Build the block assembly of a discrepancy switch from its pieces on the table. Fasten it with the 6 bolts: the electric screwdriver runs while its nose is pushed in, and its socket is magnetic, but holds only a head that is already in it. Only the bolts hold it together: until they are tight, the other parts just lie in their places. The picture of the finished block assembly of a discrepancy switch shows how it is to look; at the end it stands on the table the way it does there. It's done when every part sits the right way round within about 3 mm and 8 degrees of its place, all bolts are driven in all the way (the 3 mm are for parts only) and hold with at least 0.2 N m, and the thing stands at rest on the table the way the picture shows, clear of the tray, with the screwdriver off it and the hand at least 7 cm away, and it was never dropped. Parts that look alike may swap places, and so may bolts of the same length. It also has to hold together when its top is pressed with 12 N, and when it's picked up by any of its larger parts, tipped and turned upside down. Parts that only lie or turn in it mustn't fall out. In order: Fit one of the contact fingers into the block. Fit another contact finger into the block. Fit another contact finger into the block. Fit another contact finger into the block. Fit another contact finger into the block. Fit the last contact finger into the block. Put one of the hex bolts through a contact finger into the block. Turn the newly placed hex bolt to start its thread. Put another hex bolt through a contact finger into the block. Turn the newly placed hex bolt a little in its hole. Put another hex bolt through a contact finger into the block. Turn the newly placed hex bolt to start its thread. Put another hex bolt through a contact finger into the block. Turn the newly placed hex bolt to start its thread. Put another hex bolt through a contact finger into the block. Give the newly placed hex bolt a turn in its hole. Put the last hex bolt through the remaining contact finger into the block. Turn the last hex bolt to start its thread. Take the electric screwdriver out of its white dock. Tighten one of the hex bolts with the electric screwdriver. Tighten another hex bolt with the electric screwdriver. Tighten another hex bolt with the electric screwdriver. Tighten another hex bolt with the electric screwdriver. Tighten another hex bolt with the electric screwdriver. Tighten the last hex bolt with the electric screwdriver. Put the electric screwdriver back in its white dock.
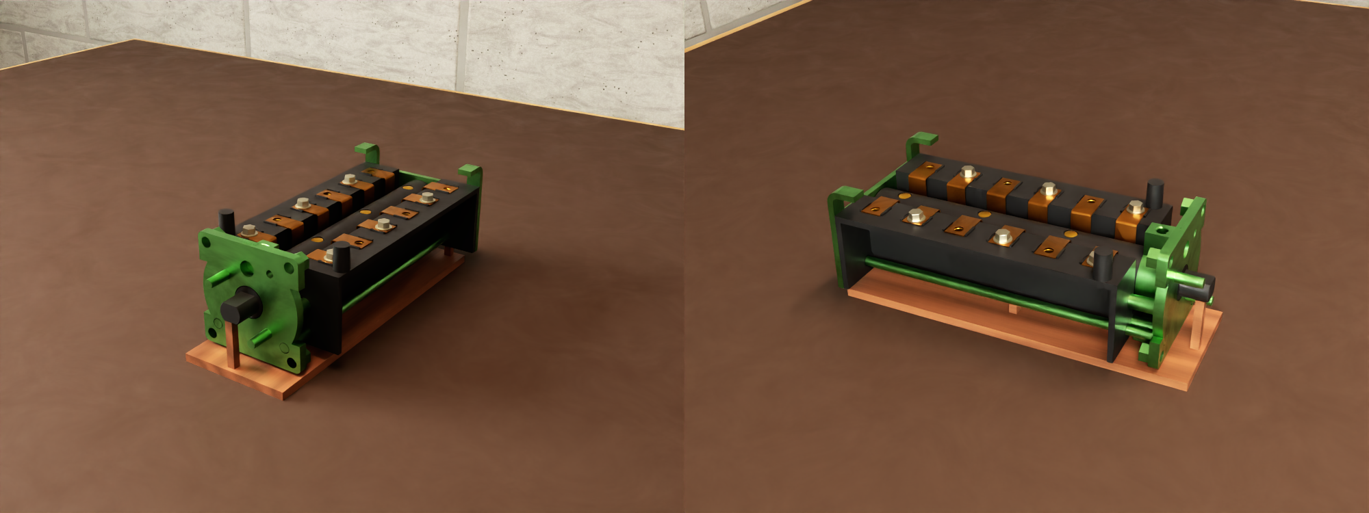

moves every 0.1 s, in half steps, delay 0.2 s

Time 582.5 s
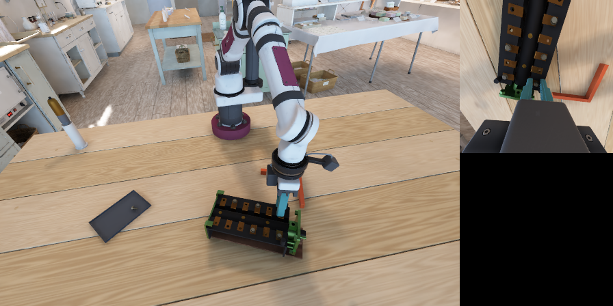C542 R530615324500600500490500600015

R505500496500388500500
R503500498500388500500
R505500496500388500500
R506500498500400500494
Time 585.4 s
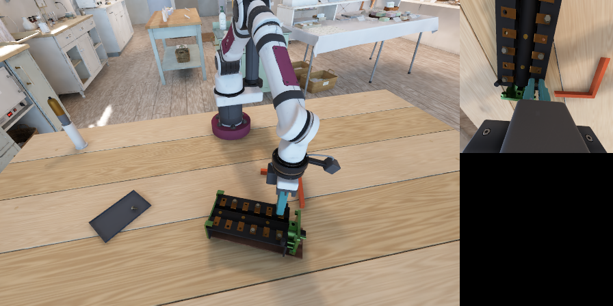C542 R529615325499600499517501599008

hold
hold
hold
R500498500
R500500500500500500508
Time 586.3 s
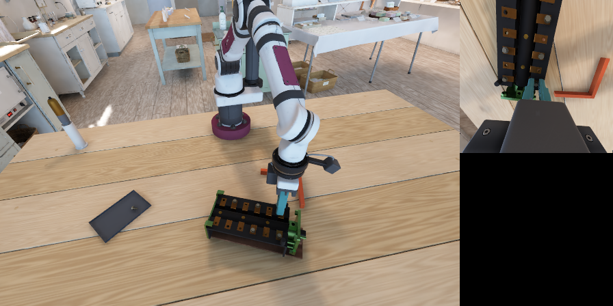C542 R529615324499600499517501599016

hold
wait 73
R500496500
R500490500500500500506
R500484500
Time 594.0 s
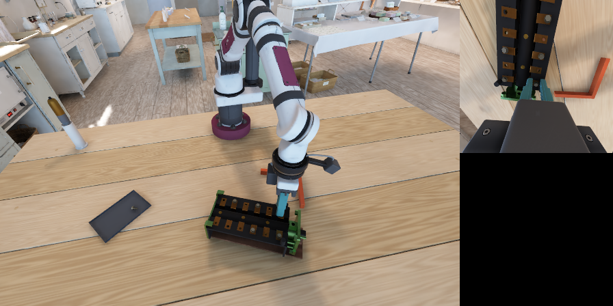C542 R529615325499600499517501599016

R498476501
R493470500502486499500
R483468497502464499500
R462470495502442499500
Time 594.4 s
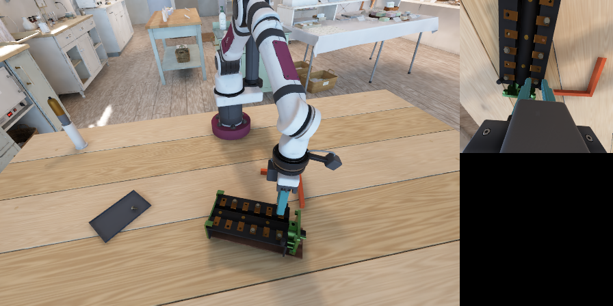C542 R529611325499600499515501599022

R434472494502424496500
R414478493504416495500
R405486495501416494500
R399490497499418496500
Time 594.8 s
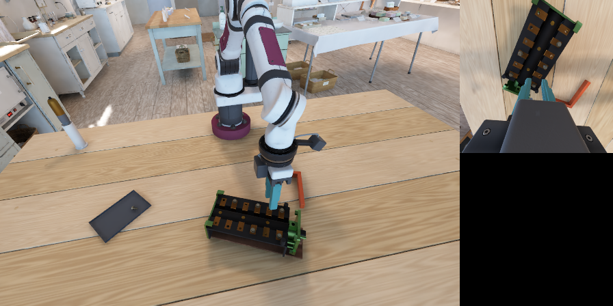C542 R519604324502600501468500595022

R397494501499420496500
R399500504499422496500
R400504505496424495500
R397506508494426495500
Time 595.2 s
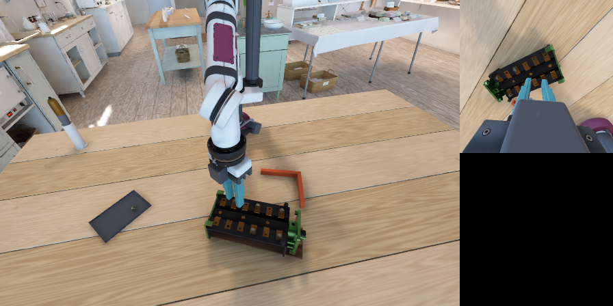C542 R497602324507600502419504558022

R397506511494426495500
R397510515495426496500
R400514518492426496500
R402516521491426494500
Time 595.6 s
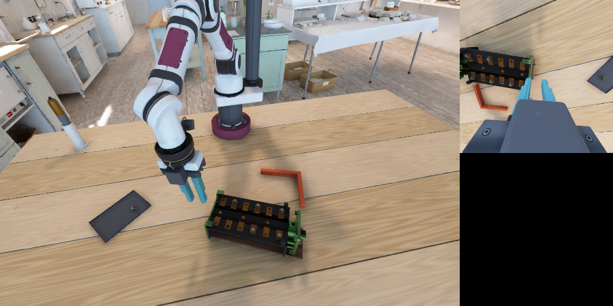C542 R474603327511599502401511505022

R402516521492426496500
R403520523490426497500
R403522526488424497500
R404524528485422496500
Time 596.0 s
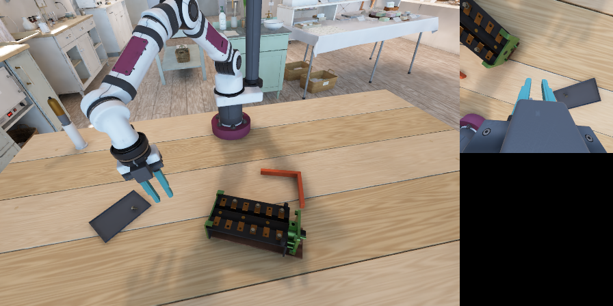C542 R452607332514599503415514450022

R406530531485420496500
R415536529485420496500
R432542525483422497500
R456542517487440499500
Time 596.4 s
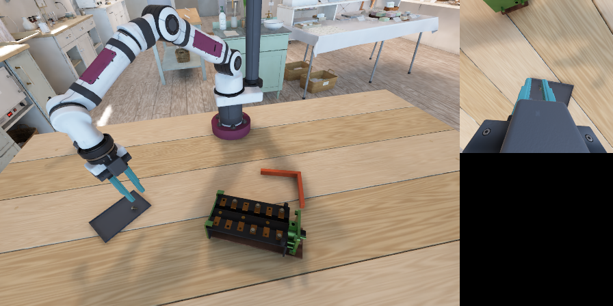C542 R431613339518598501459508409022

R479540508493466500500
R492530503496484501500
hold
hold
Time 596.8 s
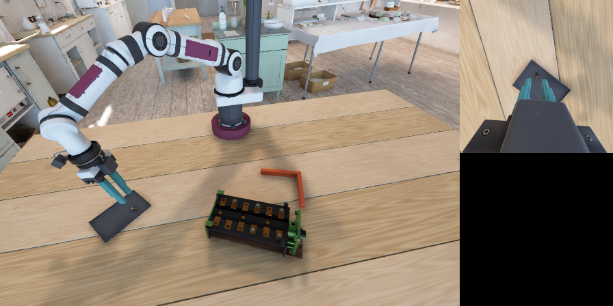C542 R422621342520598500496501400022

R499500498
hold
hold
hold
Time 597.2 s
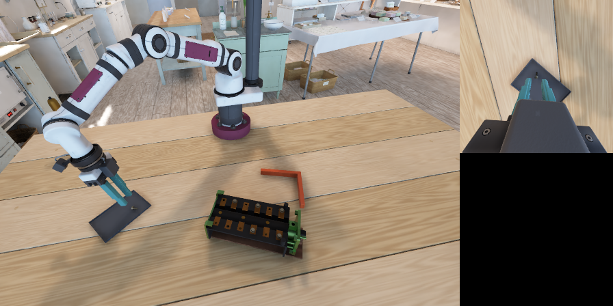C542 R422622342519598499497500400022

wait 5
R500506500
R497524500
R494538499
R496540498
R497536500
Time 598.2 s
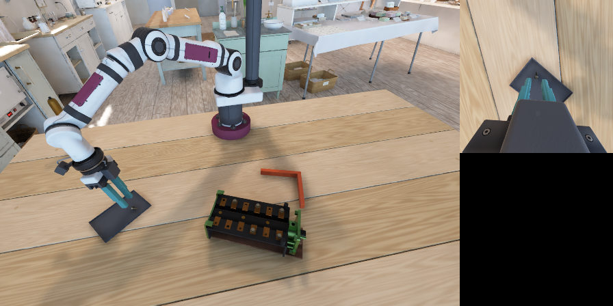C542 R421627342519598500497500400022

R500526500
R500516500
R502508499
R502504499
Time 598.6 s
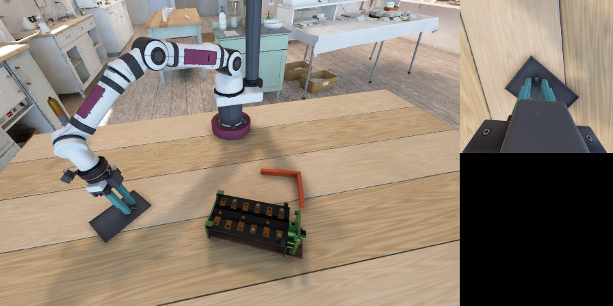C542 R421633342519598500497500400022

R500502500
hold
R498500501500500500478
R500500500
hold
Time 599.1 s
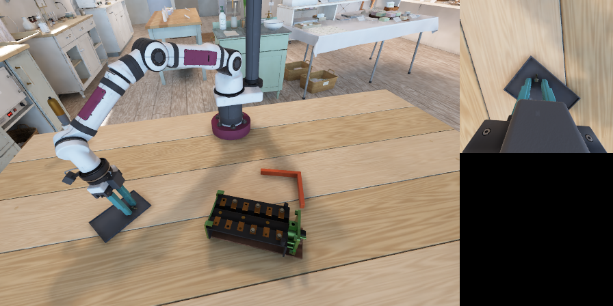C542 R421633342519598499496500400021

hold
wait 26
R500498500
R500490500
R500480500
